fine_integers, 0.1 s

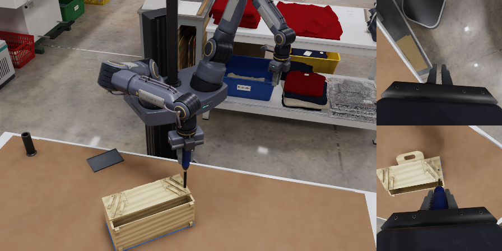R 560 -295 314, -1 0 -100, 24 97 0, 30. L 345 330 312, 0 -1 -100, -26 97 -1, 11. Base. Camera 1339 -798 1186, -66 43 -62, 54 84 2
56045,-29529,31368,-3754,-31110,44,2973,34493,33018,31243,4128,-31091,159,1109,0,0,0

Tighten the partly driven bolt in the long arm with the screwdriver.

56327,-29397,30786,-3750,-31146,41,37,34486,32990,31234,4127,-31086,158,1109,0,0,1
